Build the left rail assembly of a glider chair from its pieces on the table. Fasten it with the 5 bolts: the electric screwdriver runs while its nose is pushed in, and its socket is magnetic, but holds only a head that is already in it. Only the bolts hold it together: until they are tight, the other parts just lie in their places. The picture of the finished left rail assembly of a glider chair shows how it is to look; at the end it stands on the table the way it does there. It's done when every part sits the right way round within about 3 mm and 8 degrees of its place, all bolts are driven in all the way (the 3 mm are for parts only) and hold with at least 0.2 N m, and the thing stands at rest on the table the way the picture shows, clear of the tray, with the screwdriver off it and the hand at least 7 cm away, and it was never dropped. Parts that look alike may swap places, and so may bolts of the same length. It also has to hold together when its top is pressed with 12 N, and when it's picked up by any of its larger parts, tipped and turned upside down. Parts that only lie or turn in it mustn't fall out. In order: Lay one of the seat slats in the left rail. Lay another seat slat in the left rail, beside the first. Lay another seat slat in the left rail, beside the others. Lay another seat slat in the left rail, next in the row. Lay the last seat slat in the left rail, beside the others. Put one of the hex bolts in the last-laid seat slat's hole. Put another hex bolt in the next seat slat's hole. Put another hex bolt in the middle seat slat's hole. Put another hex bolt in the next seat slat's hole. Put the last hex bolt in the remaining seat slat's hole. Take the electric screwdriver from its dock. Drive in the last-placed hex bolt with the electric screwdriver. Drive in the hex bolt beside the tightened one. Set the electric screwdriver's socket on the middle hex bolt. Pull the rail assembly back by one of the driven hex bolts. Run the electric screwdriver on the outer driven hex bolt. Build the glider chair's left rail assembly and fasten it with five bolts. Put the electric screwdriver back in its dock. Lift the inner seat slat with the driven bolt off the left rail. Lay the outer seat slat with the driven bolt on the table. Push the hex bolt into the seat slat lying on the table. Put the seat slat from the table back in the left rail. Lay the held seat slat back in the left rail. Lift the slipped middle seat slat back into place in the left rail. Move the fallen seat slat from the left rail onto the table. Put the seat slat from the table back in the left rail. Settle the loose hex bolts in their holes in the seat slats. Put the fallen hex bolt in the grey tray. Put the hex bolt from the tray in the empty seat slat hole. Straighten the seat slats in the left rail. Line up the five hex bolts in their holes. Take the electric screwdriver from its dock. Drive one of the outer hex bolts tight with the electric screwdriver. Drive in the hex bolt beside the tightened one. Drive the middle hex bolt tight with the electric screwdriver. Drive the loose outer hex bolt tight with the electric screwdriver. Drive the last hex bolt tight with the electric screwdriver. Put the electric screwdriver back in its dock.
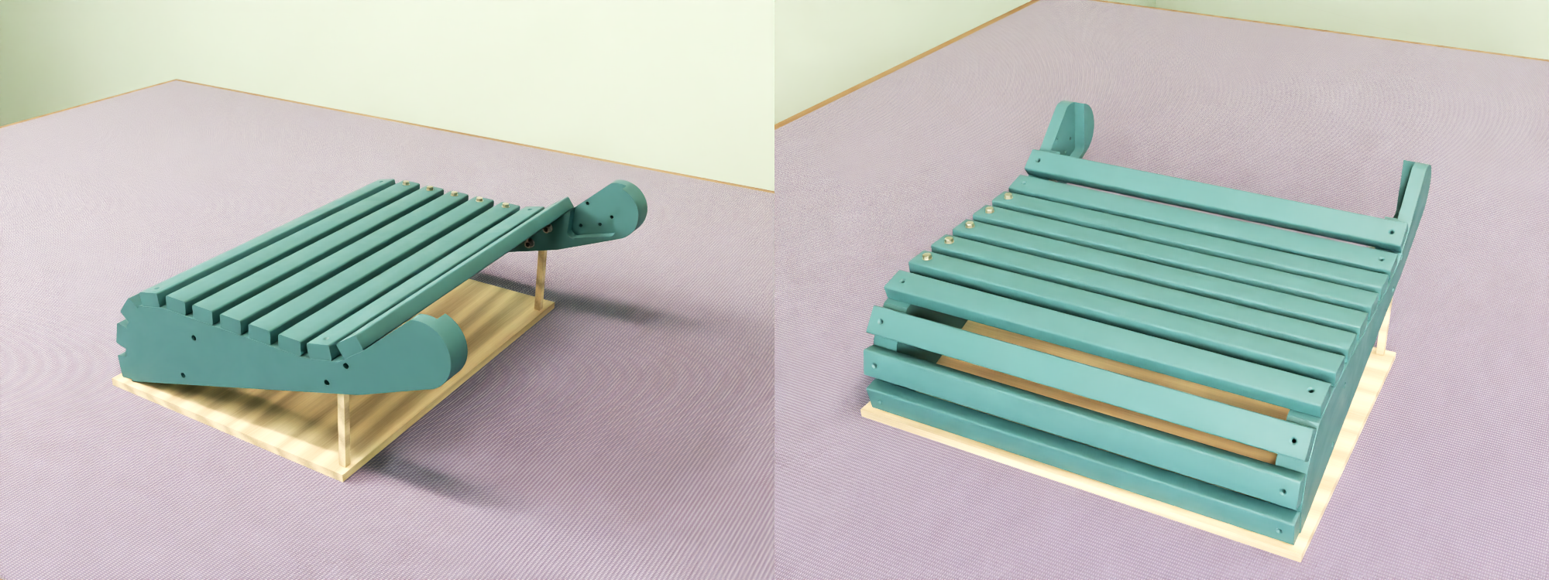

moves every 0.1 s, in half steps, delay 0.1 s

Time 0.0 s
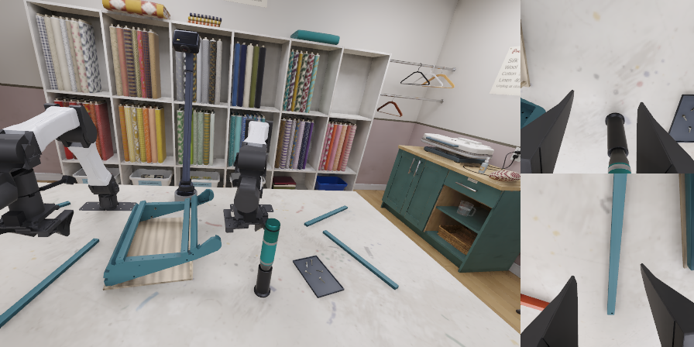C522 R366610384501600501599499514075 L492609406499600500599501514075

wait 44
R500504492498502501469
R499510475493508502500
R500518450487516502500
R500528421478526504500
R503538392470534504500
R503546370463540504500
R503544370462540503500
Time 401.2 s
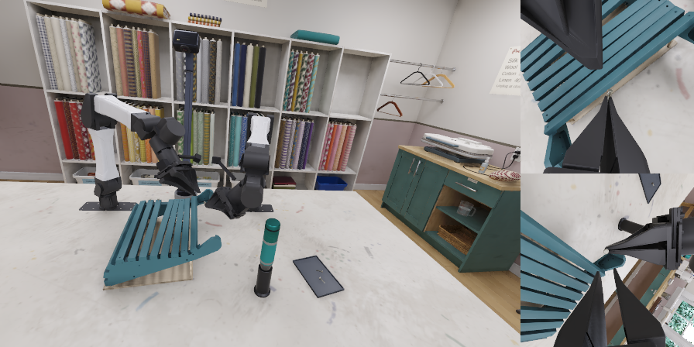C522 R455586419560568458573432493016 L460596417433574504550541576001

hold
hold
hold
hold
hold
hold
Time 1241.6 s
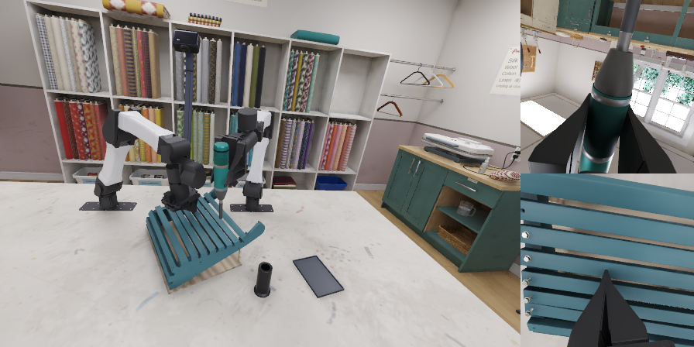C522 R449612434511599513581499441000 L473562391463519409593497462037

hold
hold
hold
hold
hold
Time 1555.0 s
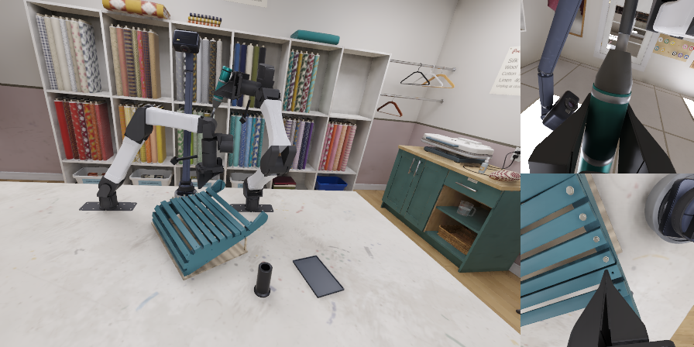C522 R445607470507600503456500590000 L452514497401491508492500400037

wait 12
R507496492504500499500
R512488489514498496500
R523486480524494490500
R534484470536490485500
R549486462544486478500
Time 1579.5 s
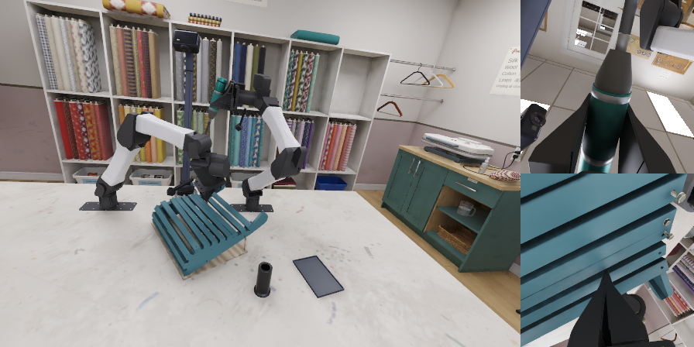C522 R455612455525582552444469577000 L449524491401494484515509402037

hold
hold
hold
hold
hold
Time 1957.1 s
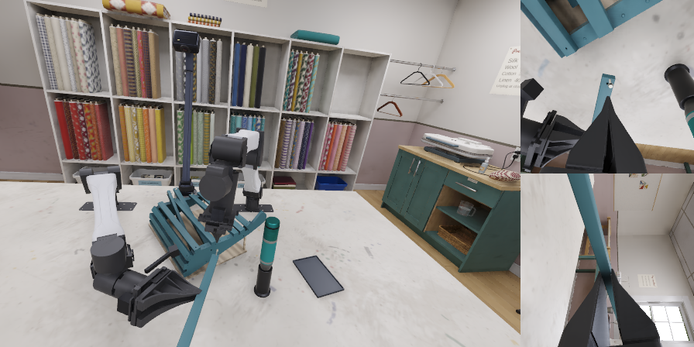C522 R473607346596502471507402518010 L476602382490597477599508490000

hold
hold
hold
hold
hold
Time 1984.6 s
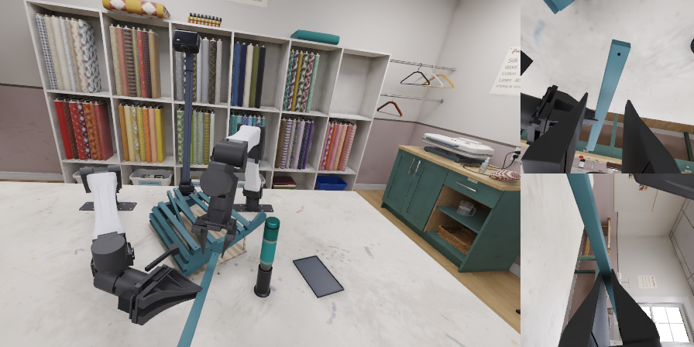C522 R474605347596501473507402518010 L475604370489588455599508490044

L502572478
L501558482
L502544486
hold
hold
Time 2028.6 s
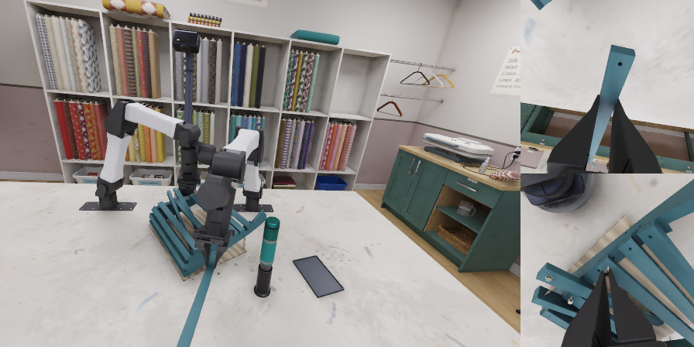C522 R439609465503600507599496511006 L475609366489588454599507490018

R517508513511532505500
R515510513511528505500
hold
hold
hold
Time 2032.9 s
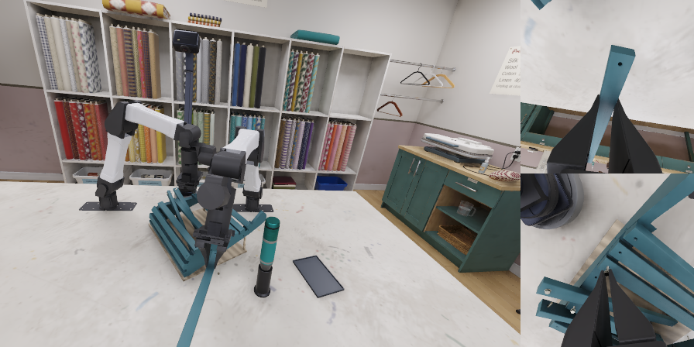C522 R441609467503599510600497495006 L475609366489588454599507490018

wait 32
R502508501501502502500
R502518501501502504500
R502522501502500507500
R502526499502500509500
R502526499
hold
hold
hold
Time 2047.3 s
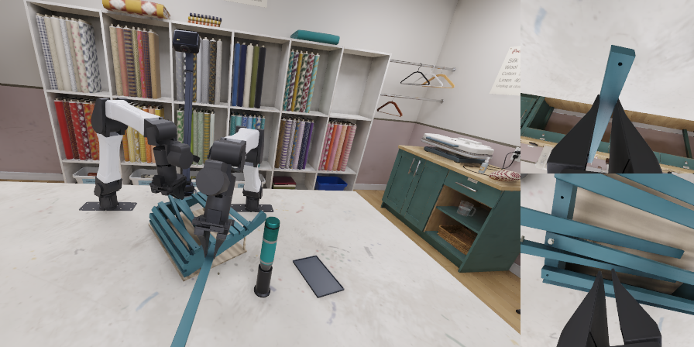C522 R435603436513599504592490461012 L473601367489588454599508492018

R421476358497554495500 L431430657524458505500
R415476364495554494500 L434432666522450504500
R408476373495552494500 L443442671522442504500
R407476383495550494500 L451456667522438504500
R418476405495542494500 L457470660518436501500
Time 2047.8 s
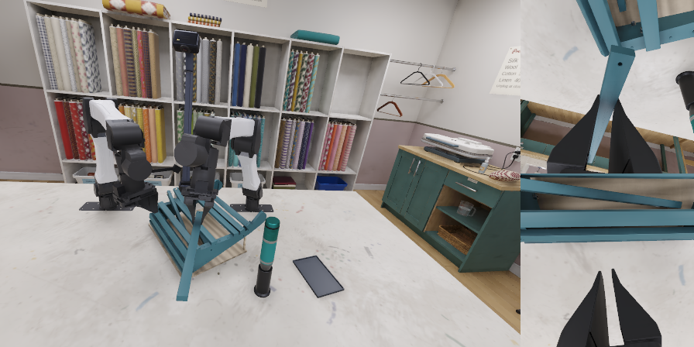C522 R421603412513599500575490435012 L460592390493593463599511509018

R434478428495534494500 L461478655516436501500
R459478455 L461486653513436500500
L462492649508438500500
L465504648507442498500
L465518646505444497500
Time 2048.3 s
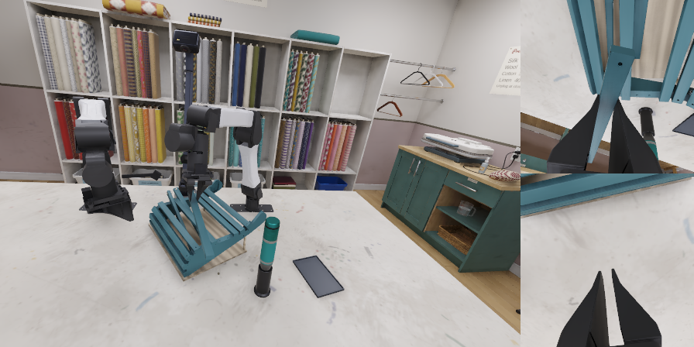C522 R410604401513599498563490423012 L451590416501596473593509535018

L464530642503450497500
L462544635501454496500
L466554630500460494500
L473562619498466491500
L482562595496470493500
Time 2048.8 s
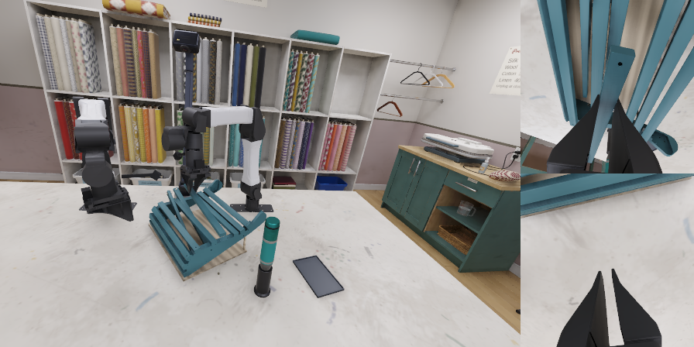C522 R410604401513599498563490423012 L444597441509597479585503552018

L491560566493476494500
L494552536
L494546513
L494534498
L494526492
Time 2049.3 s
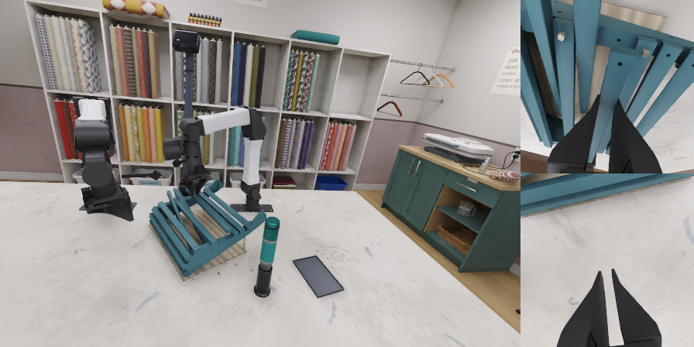C522 R410603401513599498563490423012 L443608453517597482580497559018

hold
hold
hold
hold
hold
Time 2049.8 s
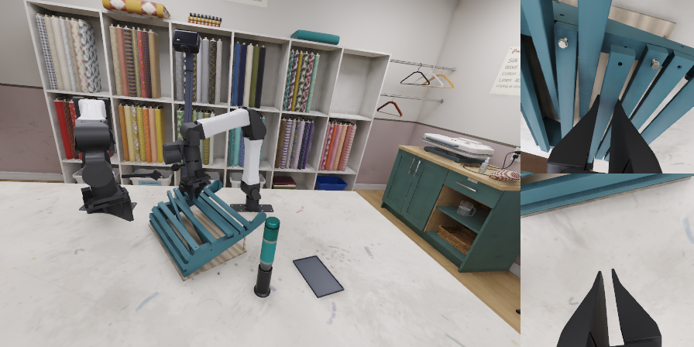C522 R410603401513599498563490423012 L442611452516597481579499561018

hold
hold
hold
hold
hold
hold
hold
hold
hold
hold
hold
hold
R502478499
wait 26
L501500498496500499500
L498506499499500496500
L498510499501500496500
hold
hold
L498508499501500496500
hold
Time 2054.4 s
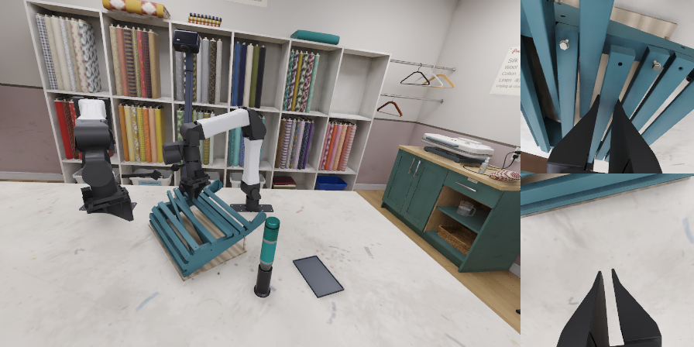C522 R410603401513599497563490423012 L442612452516597482579498561018

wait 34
L498498501499500502500
L498494501498500506500
hold
hold
R502480499
hold
hold
hold
hold
hold
hold
hold
hold
hold
hold
hold
hold
hold
hold
hold
hold
hold
hold
hold
hold
hold
hold
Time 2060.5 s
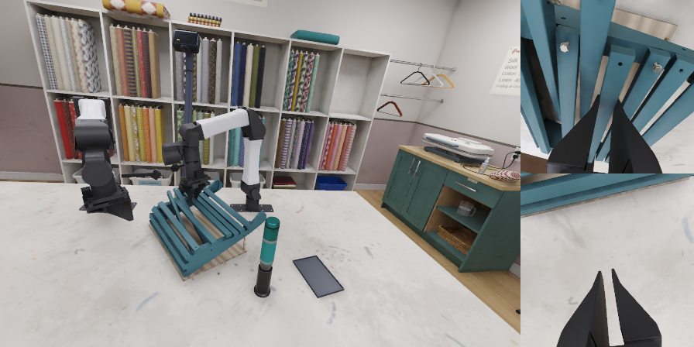C522 R410603401513599497563490423012 L441612452516597482579499561018

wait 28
L499494502499500504509
L498496499499500502500
L499496498
hold
L498498499500500500509
L498506499501500498500
L498514499504500495500
L498520499504500493500
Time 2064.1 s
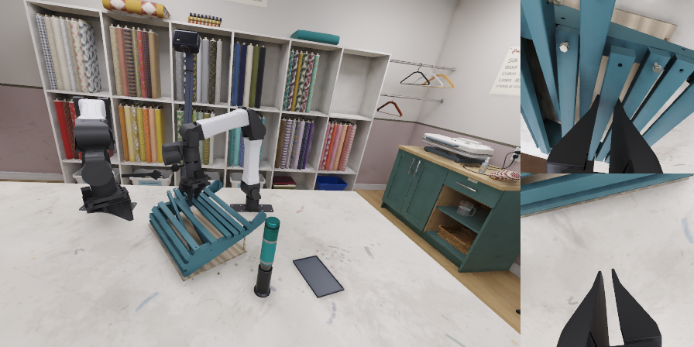C522 R410603401513599497563489423012 L442612452516597482579498561019

L501524498505500491500
L501526498505500489500
L501524498505500491500
L500518500504500493500
L499514498
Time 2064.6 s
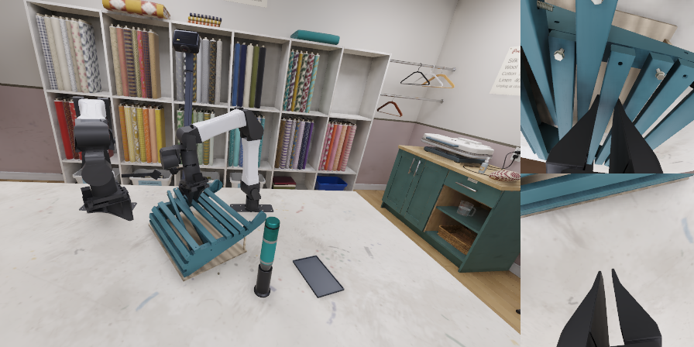C522 R410603401513599497563489423012 L442615452520597484579494561019

hold
hold
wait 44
L498510499501500496515
L498504499501500498505
L500498500500500500497
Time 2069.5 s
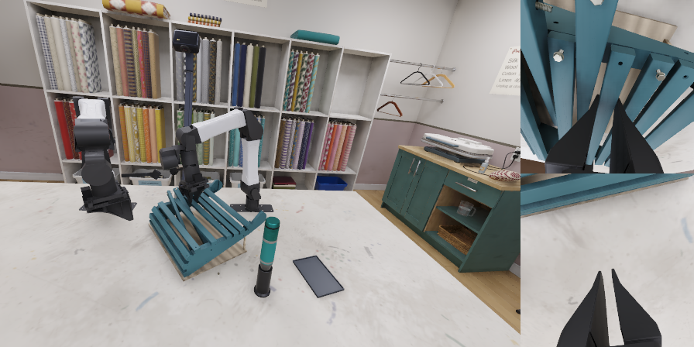C522 R410603401513599497563489423012 L442615452520597484579493561030

hold
L502492501499500502497
L502480501496500507500
L500466500492500512500
L502452501489500517500
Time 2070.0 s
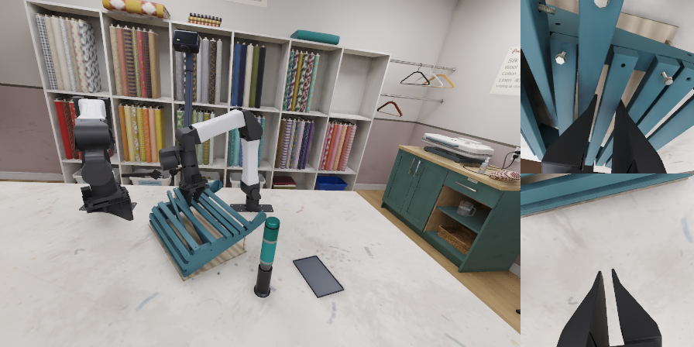C522 R410603401513599497563489423012 L442615452520597484579493561024

L502440501487500521500
L503436503487500523500
L505442504488500519500
L505456504492500514500
hold
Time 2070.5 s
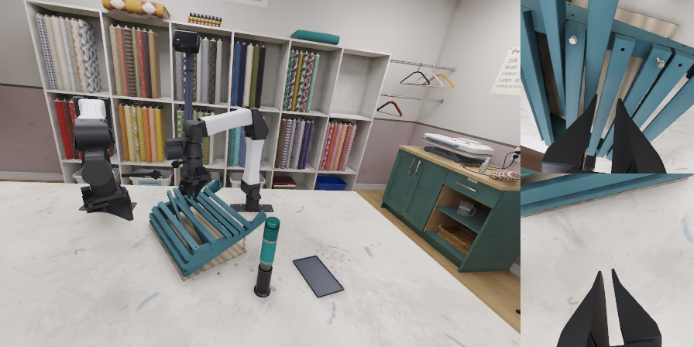C522 R410603401513599497563489423012 L441608452510597478579505561024

hold
hold
L501490502
hold
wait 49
R503486503497498497516 L502484499496498505500
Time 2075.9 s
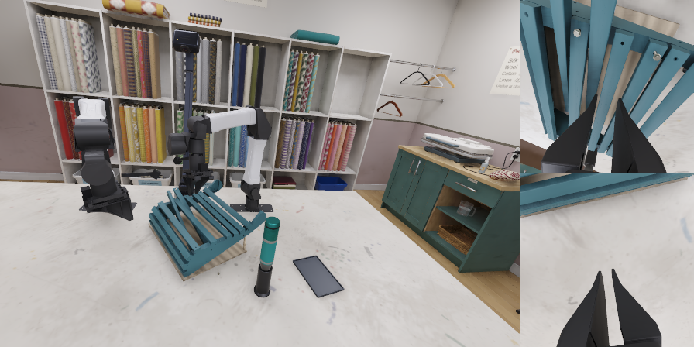C522 R410603401513599497563489423012 L442605452508597476579509561024

R510490509494490498500 L501472488493496508500
R516494517492480500500 L505452474489490516500
R526496526487468500500 L510426459482484526500
R535498535483454501500 L518400445476476532500
R541500543479446502500 L529380438470472539500
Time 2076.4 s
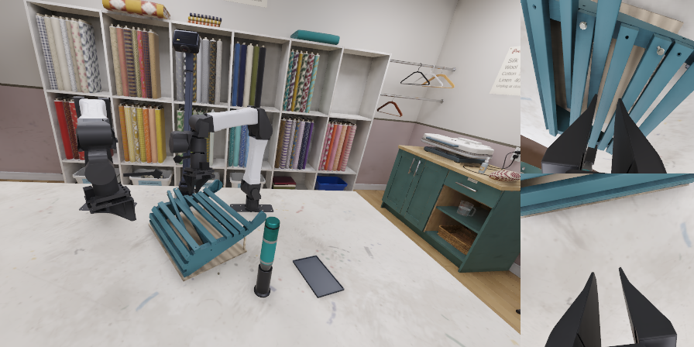C522 R412603403513599497567489427028 L443602450505596474576513564024

R541500545477440501500 L537370438467470542500
R538502547474438503500 L546370445465470542500
R537500544472436502500 L554372451465470540500
R537500544472436502500 L561372457463470539500
R537498544470436502500 L565370465461470539500
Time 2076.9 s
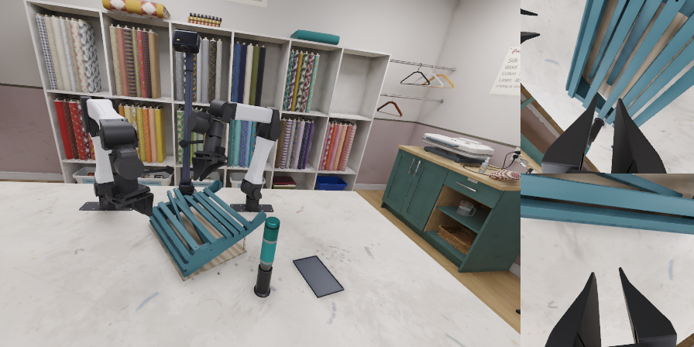C522 R420604411514599492586484451028 L450584441491590458559539570024

R535498544471436500500 L569370472460470538500
R535498544471436500500 L572370484458470536500
R533498543471436500500 L575372493456470535500
R534496541471436500500 L577374502457470533500
R531496543470434502500 L579378509457470531500
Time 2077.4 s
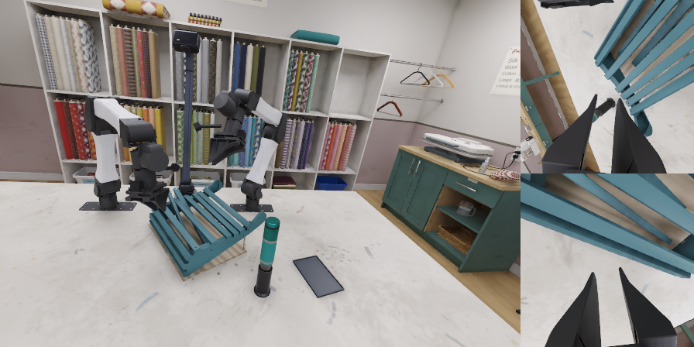C522 R426605420516598486597481484028 L462565437485577438538562568024

R529496542470436502500 L576386512459472527500
R529496542471436500500 L563404514466476523500
R529496544471436500500 L547426512472482517500
R529496544471436500500 L527450508
R529494544471436500500 L514466502
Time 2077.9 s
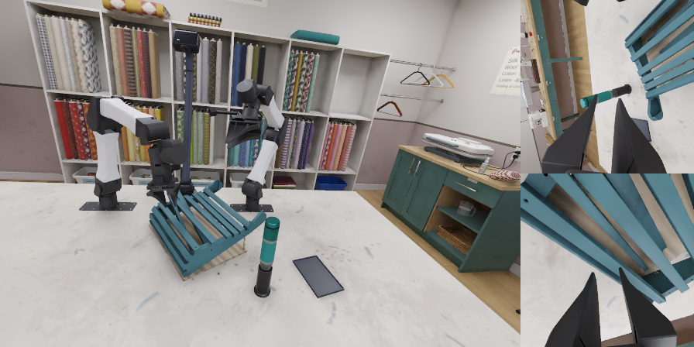C522 R431605428521596481597483519028 L473550440486562423521578559024

R529492544469436499500
R529492542469438499500
R525494541471440500500
R523504536474446503500 L503482497
R515526525481458507500
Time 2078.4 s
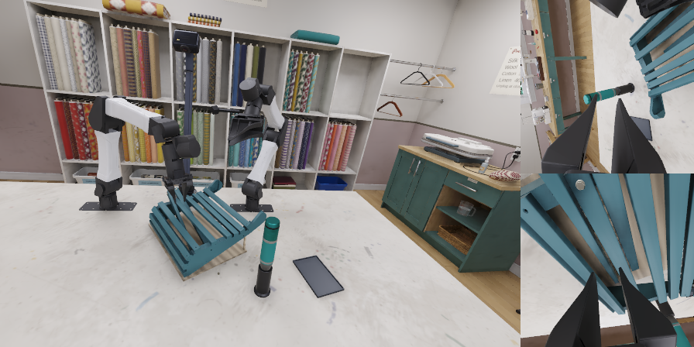C522 R436605437527594477585488551028 L474549440486561422519579558024

R511540514488470513500
R505544504492480514500
R503544497496488513500
hold
hold
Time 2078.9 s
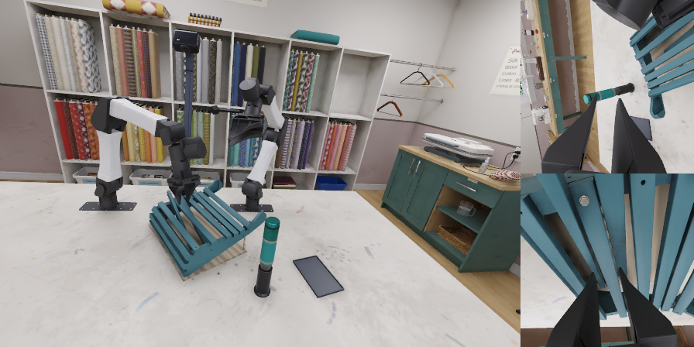C522 R438609440526594477577494563028 L475549440486561422519579558024

hold
hold
hold
hold
hold
hold
hold
L501482496494498505500
hold
hold
hold
L501482498
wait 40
R501516498499500504500
R501518498501500504500
R500522500502500507500
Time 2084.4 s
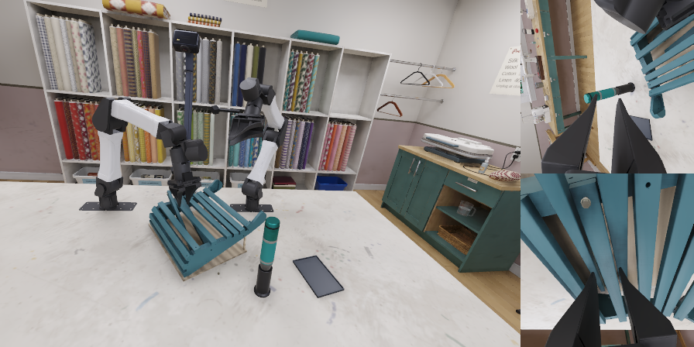C522 R438610440525594477577495564028 L475549440486561422519579558024

R500526500
R500528500503500509500
R500530500
R500528500503500509500
R500528500
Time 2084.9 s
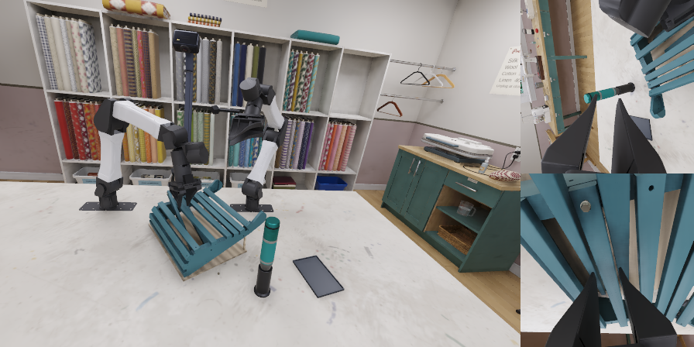C522 R438612440523595478577496564028 L475549440486561422519579558024

R500524500502500507500
hold
hold
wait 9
R500514500501500504472
R500508500501500502500
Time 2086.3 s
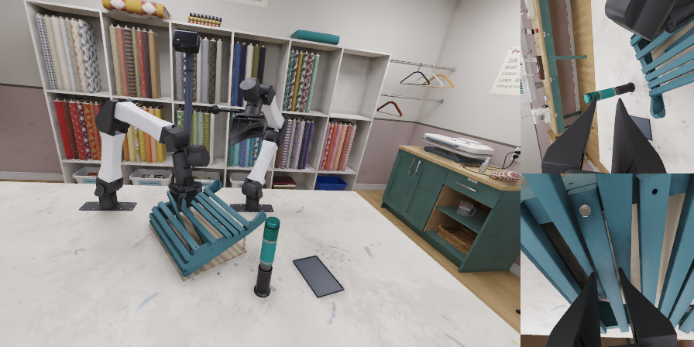C522 R438614440521595478577497564028 L475549440486561422519579558024

R500500500500500500500
R500498500
hold
hold
hold
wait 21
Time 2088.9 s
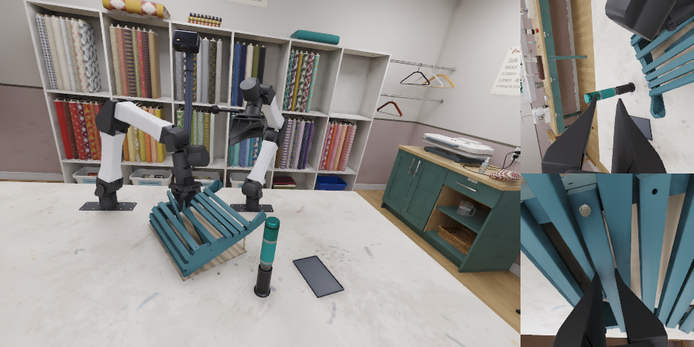C522 R438614440521595478577497564018 L475549440486560422519579558024

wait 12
R501496498501500498500
R502484499497500495500
R505472497497500491500
R507466498495500488500
R507462498496500486500
R505458497
R505456497494500484500
R505456497
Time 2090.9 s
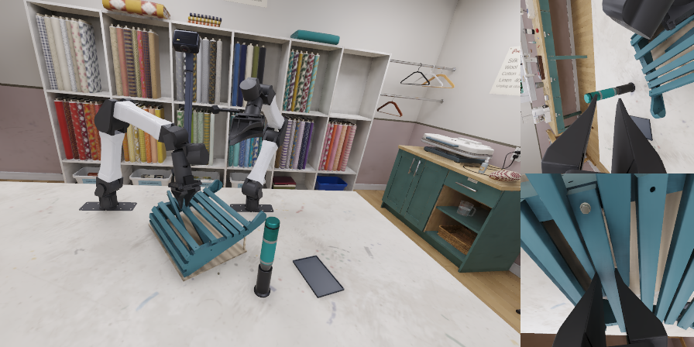C522 R438612440523595478577496564018 L475549440486560421519579558024

R505456497494500486500
R504444499493500481500
R502430501492500477500
R502416501491500472500
R502412499490500470500
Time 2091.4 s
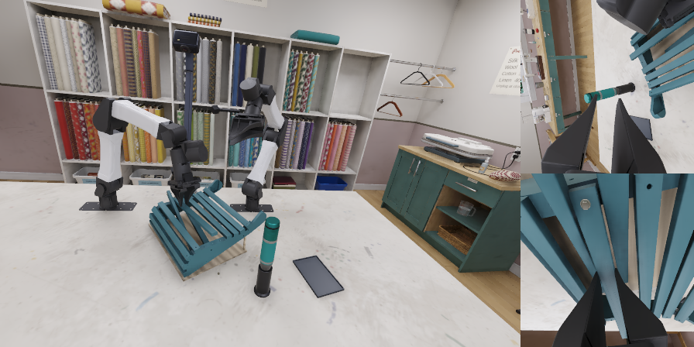C522 R438609440525594477577495564018 L475549440486560421519579558024

R505420497
R507420498
R509422498491500472500
R509424498
hold
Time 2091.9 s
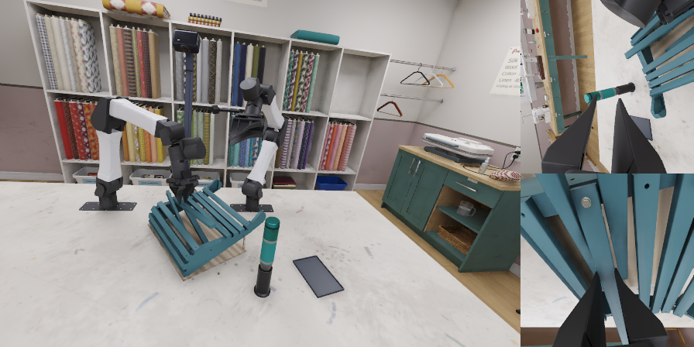C522 R437608440526593476577494564018 L475549440486560421519579558024

hold
hold
hold
hold
hold
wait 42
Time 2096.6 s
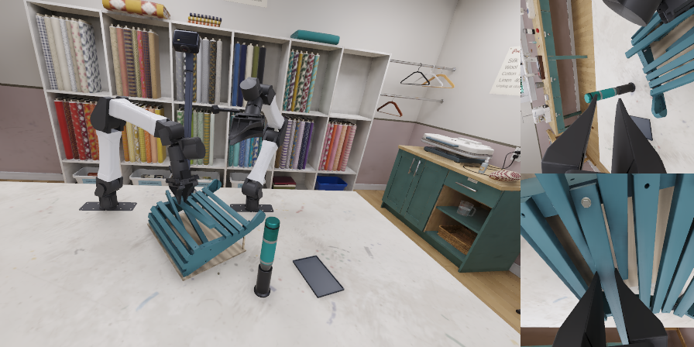C522 R437608440526594476577494564018 L475548440486560421519580558024

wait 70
R516426496
R521432494
R526440491493500475500
R523446492492500477500
R521450494494500479500
R518456495495500482500
R514460496494500484500
R511466497496500486500
R509470498497500489500
R504474499497500491500
R502478501498500493500
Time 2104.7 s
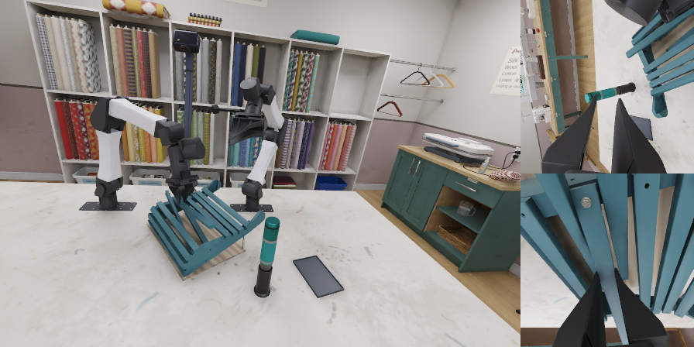C522 R436609440526594476577495564018 L475548440486560421518580558024

R500482500
R500486500499500496500
R504490499501500498500
R507492498504498499500
R507494498504498501500
R507496496506498502500
R507496496507498504500
R505496497507498504500
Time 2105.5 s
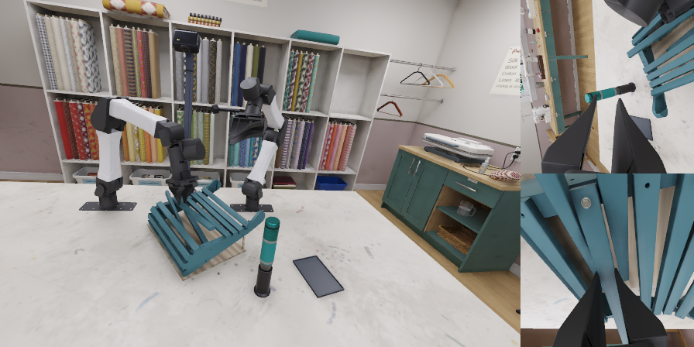C522 R436609440525594477577495564018 L475548440486560421518580558024

R505498497507498504500
R505498497507498504500
R505500497507498504500
R505500497507498506500
R505502497507498506500
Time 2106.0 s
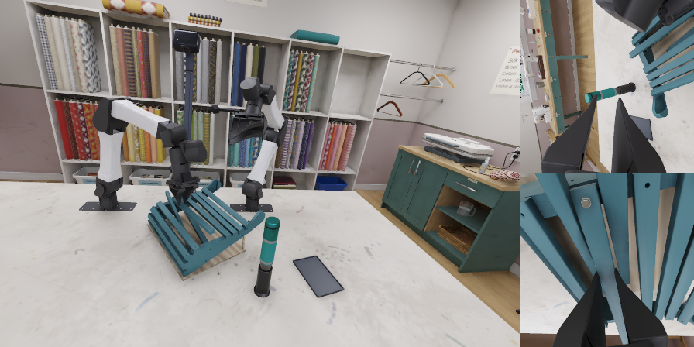C522 R436610440522595480577495564018 L475548440486560421518580558024

R504502499507498506500
R504504499507498506500
R503504497507498506500
R503504497508500507500
R503506497508500507500
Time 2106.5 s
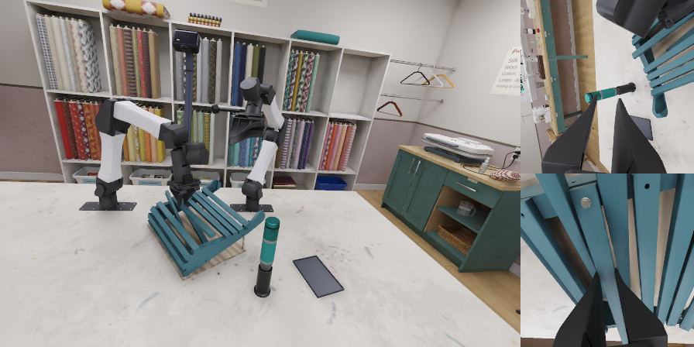C522 R437611440519597482577496564018 L475548440486560421518580557024

R502506499508500507500
R502504499507498506500
R502504499507498506500
hold
hold
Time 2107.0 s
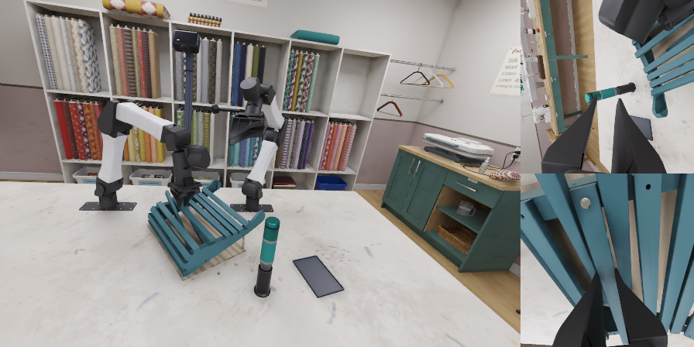C522 R436612440516598485577497563018 L475548440486560421518580557024

hold
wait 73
R504498501502498499500
R503496503
R503496505503496497500
hold
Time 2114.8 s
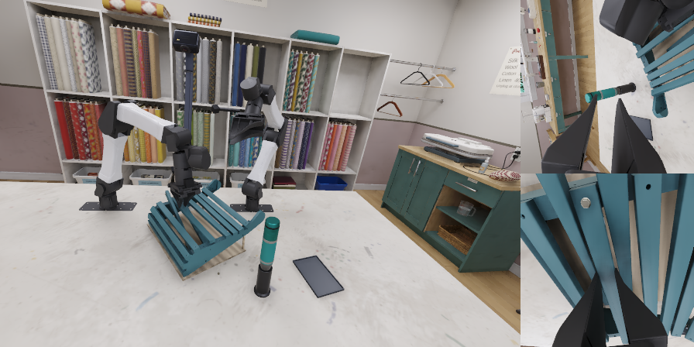C522 R436612440515598486577497564018 L475548440486560421518580557024

hold
hold
R503496503
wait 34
R503496503499498498500
R503496503496498499500
R503496503494498500500
hold
R504496501494498500500
hold
hold
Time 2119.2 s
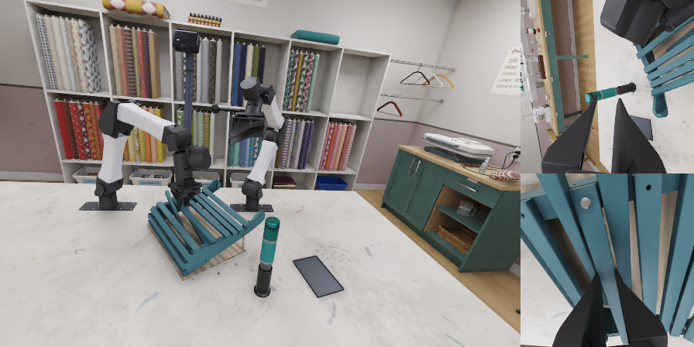C522 R437612440515598485576498565018 L475548440486560421518580557024

hold
hold
hold
hold
hold
hold
hold
hold
R502496501
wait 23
R502496501498500499509
R502496501499500498500
hold
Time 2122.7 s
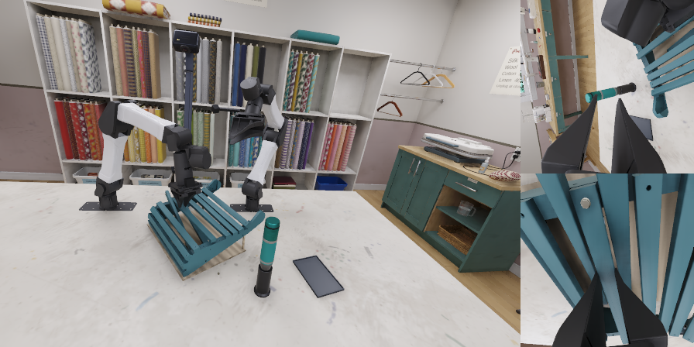C522 R437612440515598485576498565018 L475548440486560421518580557024

hold
R502502501500500500500
R502512501501500502509
R502516501501500504500
R500520500503500505500
R501522498502500507500
R501524498
R502522499502500507500
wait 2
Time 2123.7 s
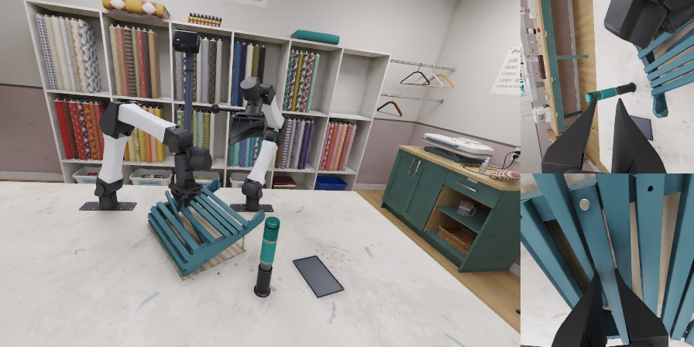C522 R437614440514598485576499565019 L475548440486560421518580557024

hold
hold
hold
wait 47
R500514500501500504515
R502506501500500500507
